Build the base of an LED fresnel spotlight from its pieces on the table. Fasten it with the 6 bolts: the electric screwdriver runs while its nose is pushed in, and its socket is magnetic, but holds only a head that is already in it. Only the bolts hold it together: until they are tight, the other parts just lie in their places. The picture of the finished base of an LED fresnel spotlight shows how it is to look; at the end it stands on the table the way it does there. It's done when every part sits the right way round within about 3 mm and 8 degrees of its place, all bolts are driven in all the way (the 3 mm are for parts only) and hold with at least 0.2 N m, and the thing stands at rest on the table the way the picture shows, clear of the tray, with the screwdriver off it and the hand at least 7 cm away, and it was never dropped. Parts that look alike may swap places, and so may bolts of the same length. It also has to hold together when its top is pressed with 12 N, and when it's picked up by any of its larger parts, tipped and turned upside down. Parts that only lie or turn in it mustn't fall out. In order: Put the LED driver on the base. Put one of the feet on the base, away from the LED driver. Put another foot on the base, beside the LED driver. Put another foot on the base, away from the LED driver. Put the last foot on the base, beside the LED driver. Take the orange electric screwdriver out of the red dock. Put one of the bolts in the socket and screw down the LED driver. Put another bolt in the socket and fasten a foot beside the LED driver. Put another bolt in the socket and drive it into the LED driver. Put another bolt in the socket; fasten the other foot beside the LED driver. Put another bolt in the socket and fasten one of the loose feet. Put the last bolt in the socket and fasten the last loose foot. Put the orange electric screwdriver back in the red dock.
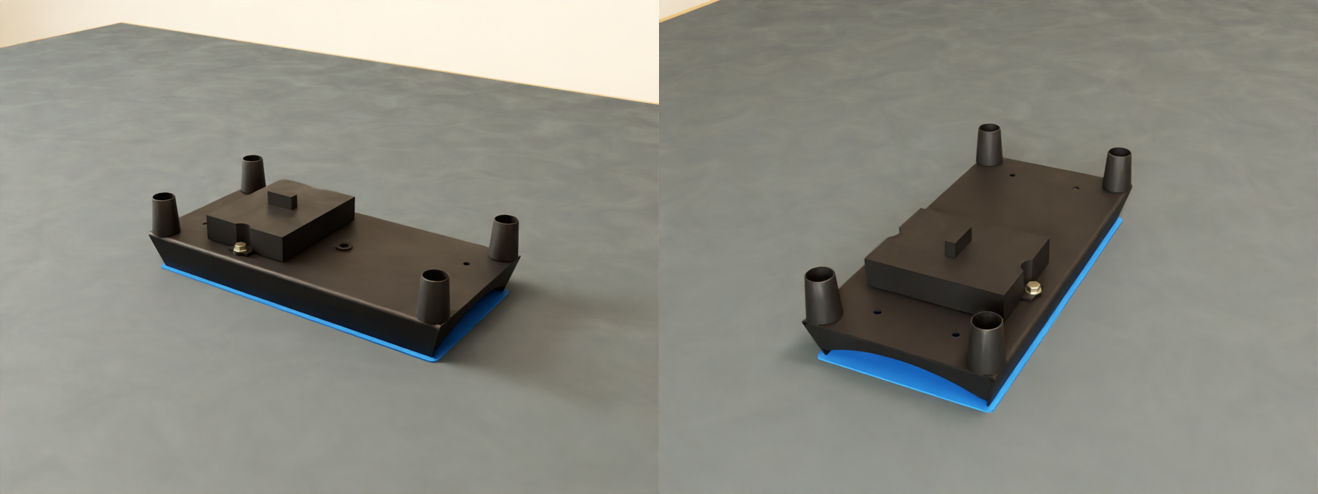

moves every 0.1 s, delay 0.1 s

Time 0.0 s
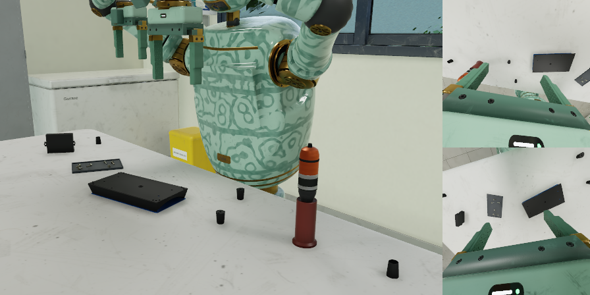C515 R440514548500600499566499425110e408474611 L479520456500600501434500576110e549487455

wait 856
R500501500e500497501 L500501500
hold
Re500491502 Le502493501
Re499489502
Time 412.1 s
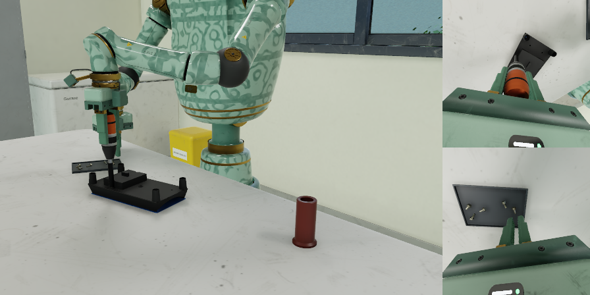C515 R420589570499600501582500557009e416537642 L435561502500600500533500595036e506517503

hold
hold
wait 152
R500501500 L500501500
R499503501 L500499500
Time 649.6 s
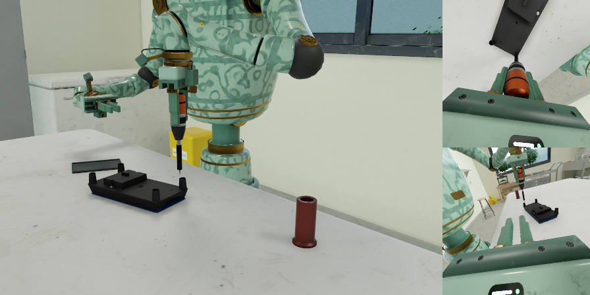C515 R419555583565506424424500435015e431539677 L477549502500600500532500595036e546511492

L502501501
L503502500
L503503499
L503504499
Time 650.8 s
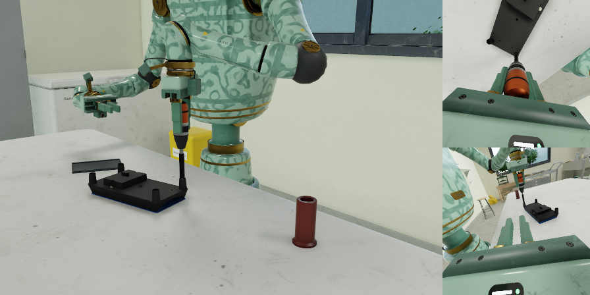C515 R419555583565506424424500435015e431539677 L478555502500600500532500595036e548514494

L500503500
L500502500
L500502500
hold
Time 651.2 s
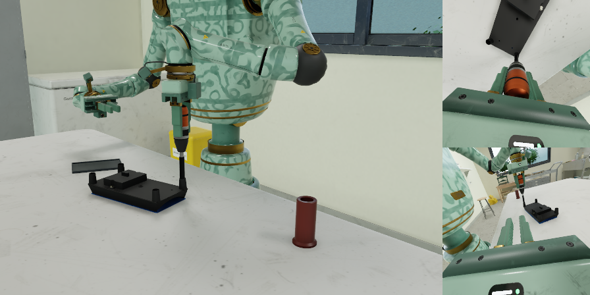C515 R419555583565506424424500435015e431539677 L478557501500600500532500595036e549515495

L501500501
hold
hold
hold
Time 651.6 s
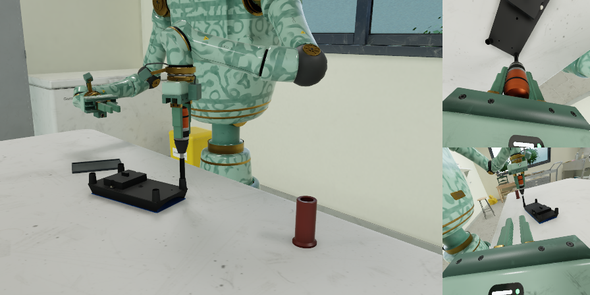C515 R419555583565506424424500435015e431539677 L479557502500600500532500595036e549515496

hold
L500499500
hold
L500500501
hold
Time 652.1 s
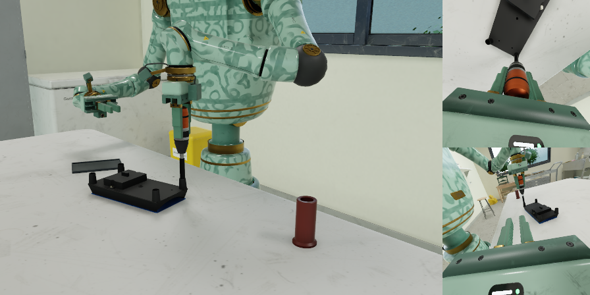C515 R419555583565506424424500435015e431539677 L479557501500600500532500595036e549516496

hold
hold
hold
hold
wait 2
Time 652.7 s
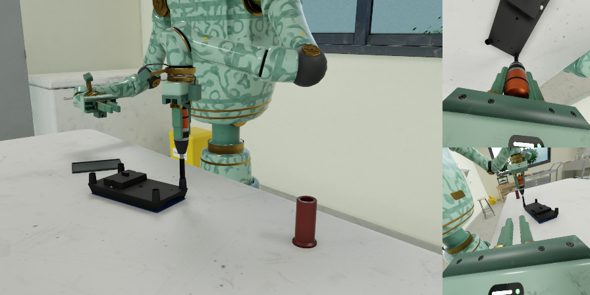C515 R419555583565506424424500435015e431539677 L478558502500600500532500595036e549516496

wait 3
L500500500
L500501500
L500501500
L501501500
L501502500
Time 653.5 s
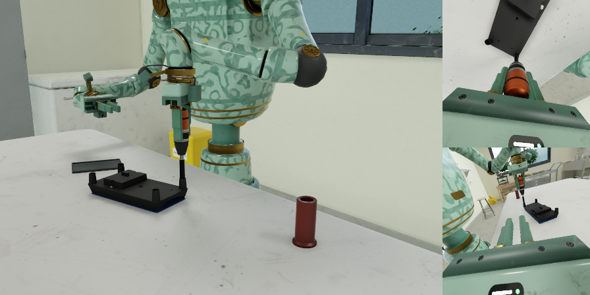C515 R419555583565506424424500435015e431539677 L478559501500600500533500595036e549516496

L500502501
L500502501
R500500500
L501503500
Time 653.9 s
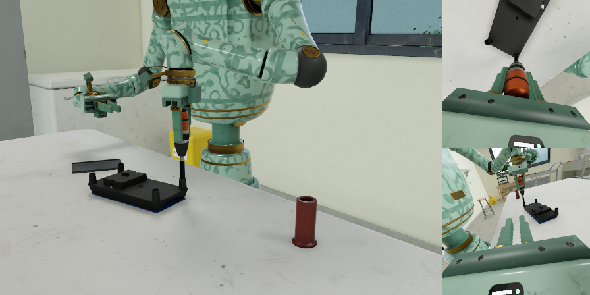C515 R419555583565506424424500435015e431539677 L479559502501600500532500595036e549517496

L501503500
L501504500
hold
L500503500
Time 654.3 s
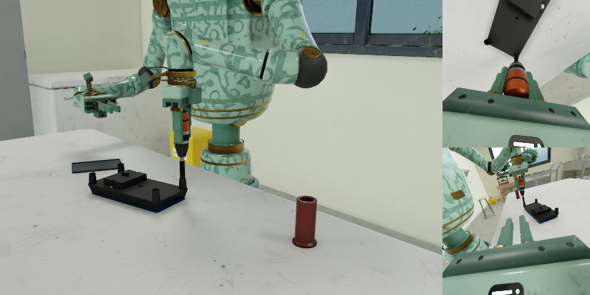C515 R419555583565506424424500435015e431539677 L479560501500600500532500595036e549517497

L500503500
hold
hold
hold
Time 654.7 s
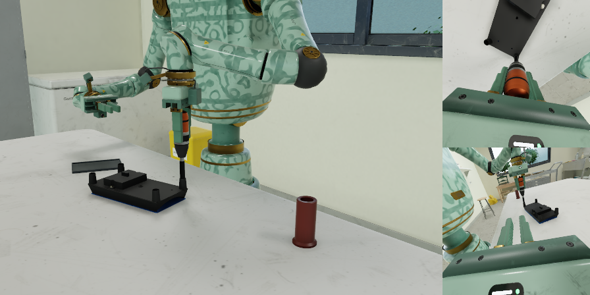C515 R419555583565506424424500435015e431539677 L479560501500600500532500595036e549517497

hold
L500503501
hold
L500503500
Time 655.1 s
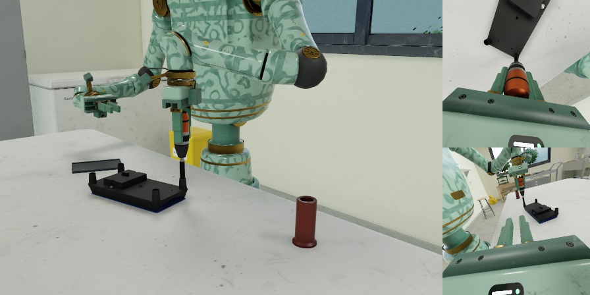C515 R419555583565506424424500435015e431539677 L479560502501600500532500595036e549517497

hold
hold
L501503500500500500500
hold
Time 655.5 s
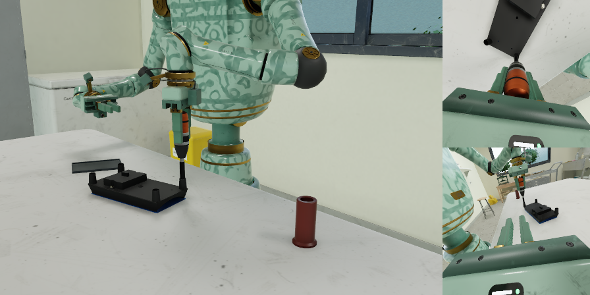C515 R419555583565506424424500435015e431539677 L478560501501600500532500595036e549517497

hold
L500503500
hold
L501503500
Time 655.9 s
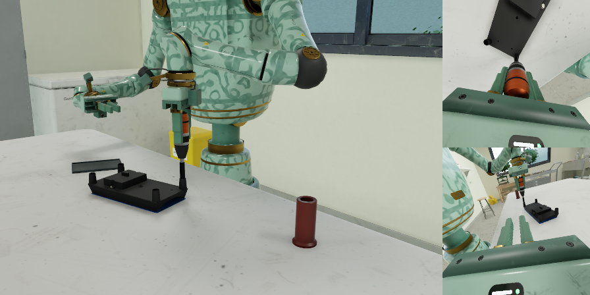C515 R419555583565506424424500435015e431539677 L479561501501600500532500595036e549517497

hold
L501503501
hold
hold
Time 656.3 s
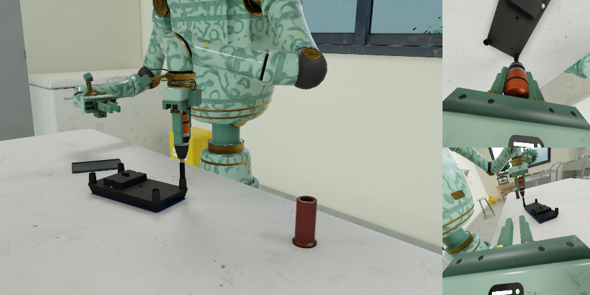C515 R419555583565506424424500435015e431539677 L479561502500600500532500595036e549517497

hold
L501503500
hold
hold
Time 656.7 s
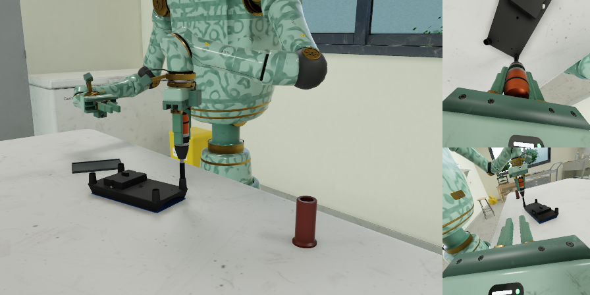C515 R419555583565506424424500435015e431539677 L479561501500600500532500595036e549517497

hold
hold
hold
hold
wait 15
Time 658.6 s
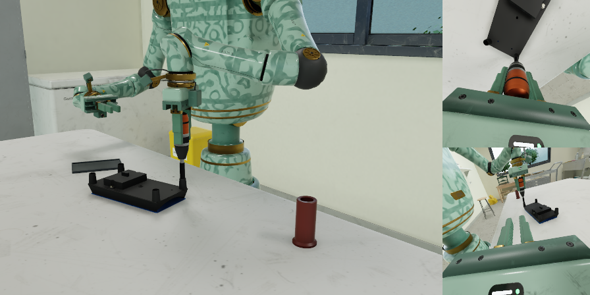C515 R419555583565506424424500435015e431539677 L479561502500600500532500595036e549517497

hold
hold
hold
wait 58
L500503501e498514510
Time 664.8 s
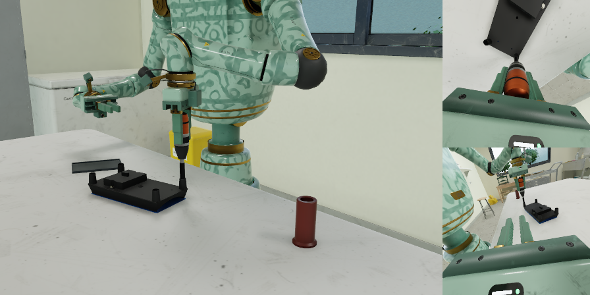C515 R419555583565506424424500435015e431539677 L479561502500600500532500595036e549517497

Le495525520
Le494530527
Le492530529
Le491528530
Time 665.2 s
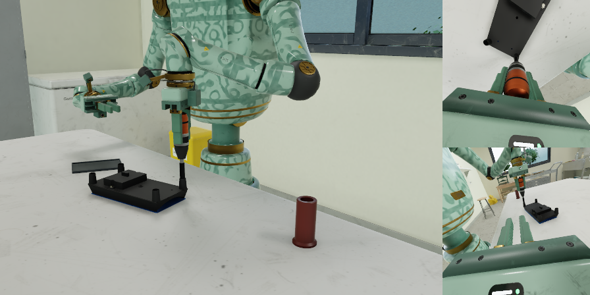C515 R419555583565506424424500435015e431539677 L478561502501600500533500595036e547525503

Le490525529
Le491520525
L501503501
hold
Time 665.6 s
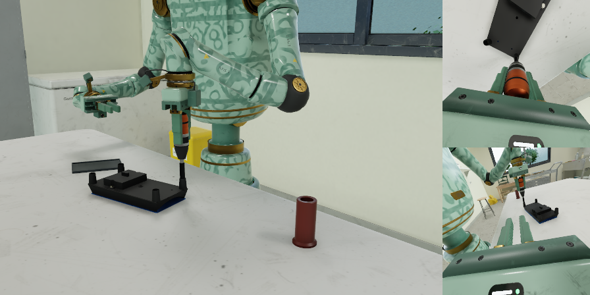C515 R419555583565506424424500435015e431539677 L478561502501600500533500595036e544534513

hold
hold
hold
hold
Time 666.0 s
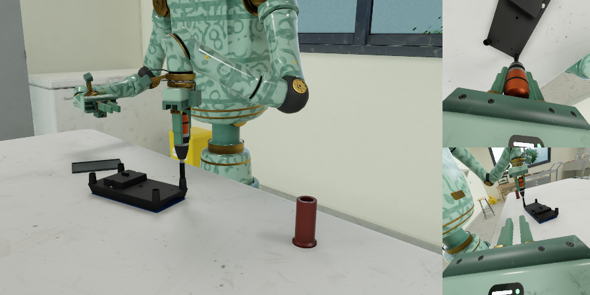C515 R419555583565506424424500435015e431539677 L479561502500600500533500595036e543534514

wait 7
L500502500
L500499500
L500494501
L500489501e505487483
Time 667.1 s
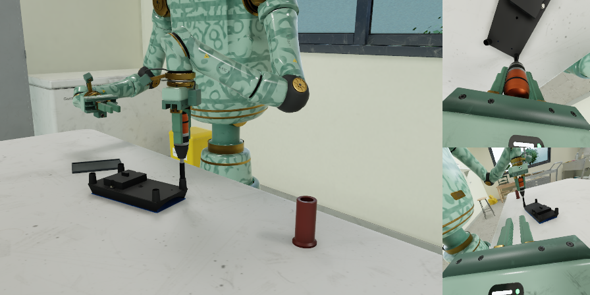C515 R419555583565506424424500435015e431539677 L478560501501600500533500595036e543534513

L501482500
L503476498500499500500e508471470
L508474494500496500500e513466469
L517473486500491500500e523458469
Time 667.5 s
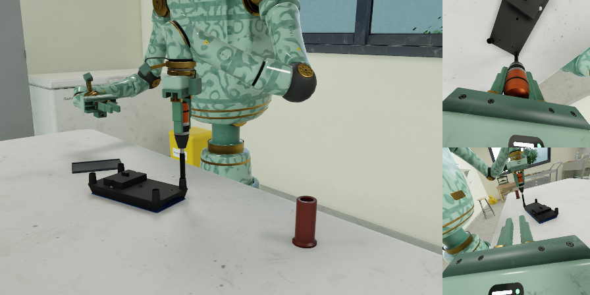C515 R419555583565506424424500435015e431539677 L479553501501600500531500595036e546526504

L526472479501487500500e532453473
L534475470501484500500
L538479466500482500500
L540482464500482500500
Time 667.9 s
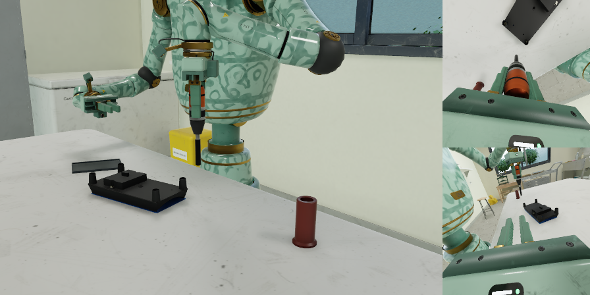C515 R419555583565506424424500435015e431539677 L491543491500600501512499599036e558509493

L540485465500482499500
L541487463499482499500
L539490463499482500500e529473507
L539491462499482500500
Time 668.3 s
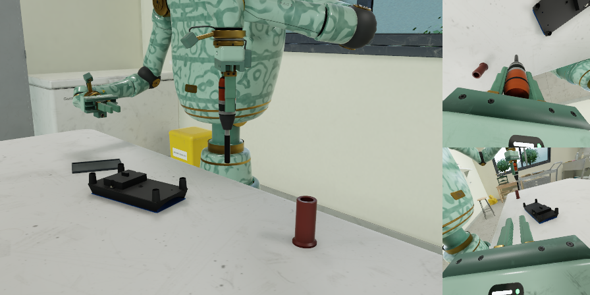C515 R419555583565506424424500435015e431539677 L507537475500600501485500599036e574495494

L540493463500482499500e519483508
L541494463500482499500
L542496464500482499500
L542499464499482499500e506509507
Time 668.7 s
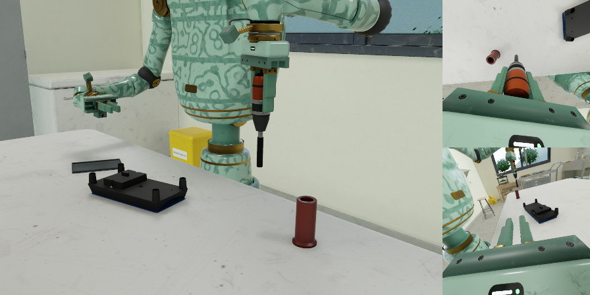C515 R419555583565506424424500435015e431539677 L524534459500600501459499591036e583488498

L538504467499483499500
L533511472500485499500
L525513480500488499500
L515512488499492499500
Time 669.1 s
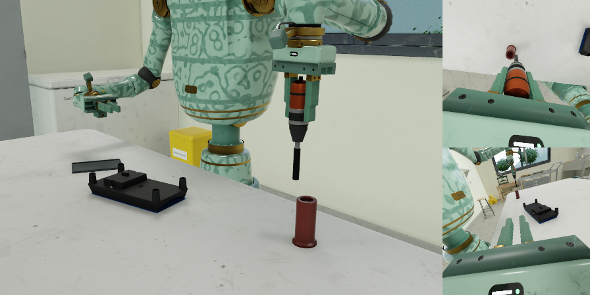C515 R419555583565506424424500435015e431539677 L538537446500600501439499579036e584491500

L506509495
L501504499500499500500
hold
L499499501
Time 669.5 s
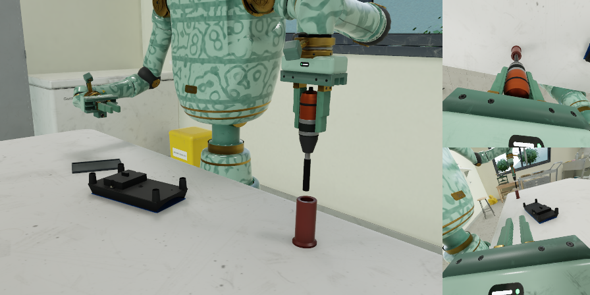C515 R419555583565506424424500435015e431539677 L541541443500600501435500576036e584493500

hold
hold
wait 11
L501499500
L501501501
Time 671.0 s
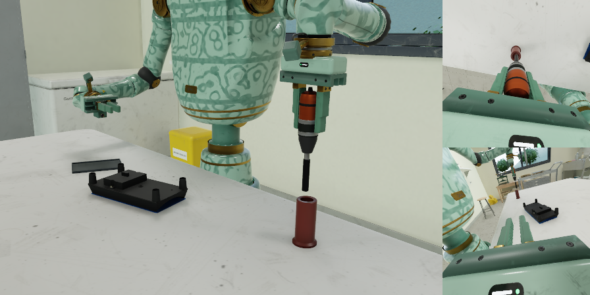C515 R419555583565506424424500435015e431539677 L541541443500600501435500576036e584493500

L502505503
L503511504499500500500
L503516503
L502522502e496520507
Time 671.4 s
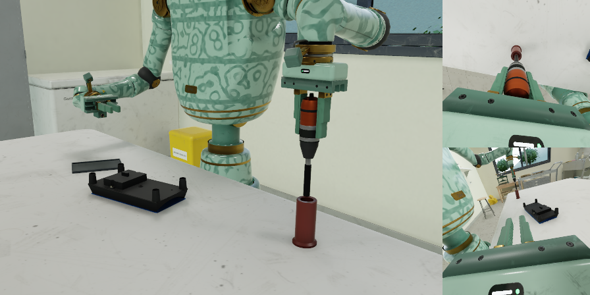C515 R419555583565506424424500435015e431539677 L542545444500600500435500576036e584496502

L501526500
L500529500
L500528501
L501525501
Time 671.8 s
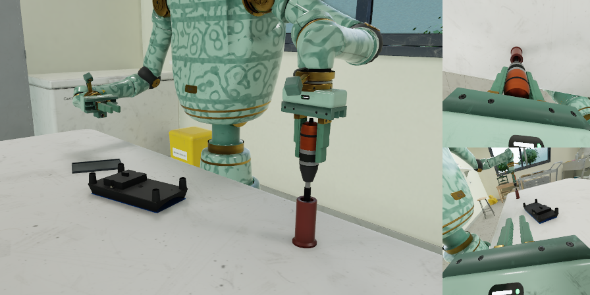C515 R419555583565506424424500435015e431539677 L542557444500600500435500576036e582504504

L500520500
L500514500
L500509501
L500506501
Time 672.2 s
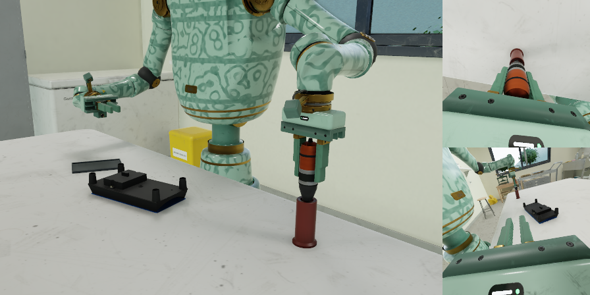C515 R419555583565506424424500435015e431539677 L542565444500600500435500576036e580509506

L500504501
hold
L500500500
hold
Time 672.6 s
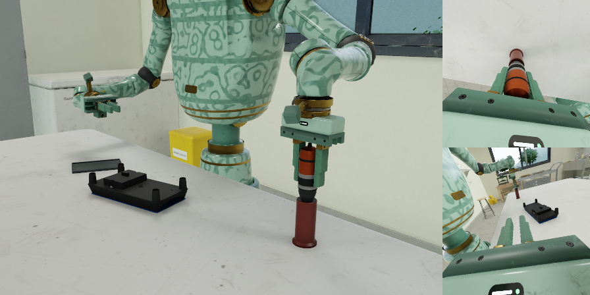C515 R419555583565506424424500435015e431539677 L542567444500600500435500576036e579510506

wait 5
L500500500499500500522
hold
hold
hold
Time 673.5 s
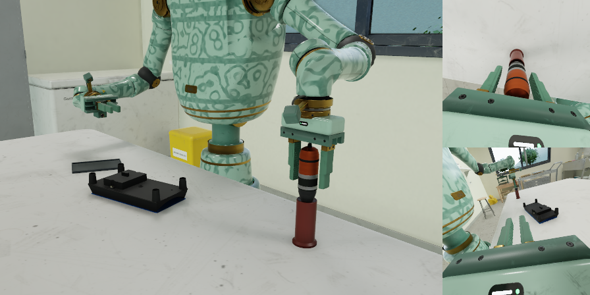C515 R419555583565506424424500435015e431539677 L542567444500600499435501576058e579511506

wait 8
L500499500
L500494500
L501487500e502496499
L501478500
L501471500
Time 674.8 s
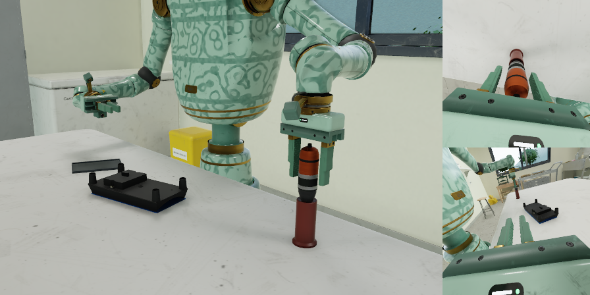C515 R419555583565506424424500435015e431539677 L542564444500600499435501576058e580510506

L501466499
L500465500
L499467500
L499470500e504483494
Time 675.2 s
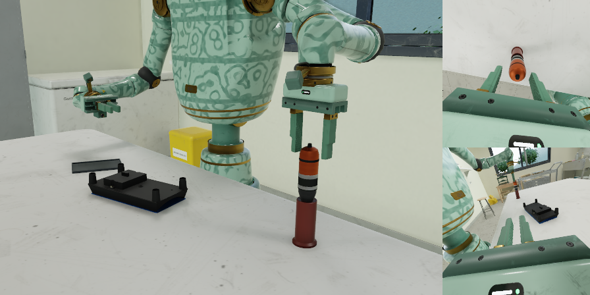C515 R419555583565506424424500435015e431539677 L542551444500600499435501576058e583502504

L500477500
L501486500
L501493500
hold
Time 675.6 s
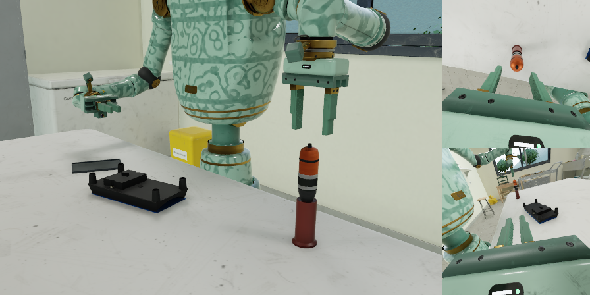C515 R419555583565506424424500435015e431539677 L542541444500600499435501576058e585496502

hold
hold
hold
hold
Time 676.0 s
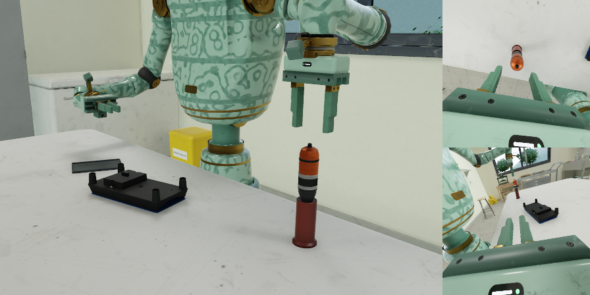C515 R419555583565506424424500435015e431539677 L542541444500600499435501576058e585495502

hold
hold
hold
hold
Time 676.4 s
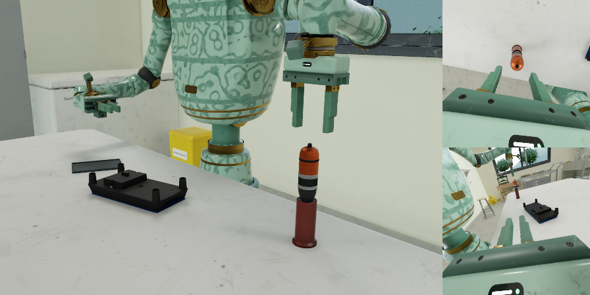C515 R419555583565506424424500435015e431539677 L542541444500600499435501576058e585495502

done
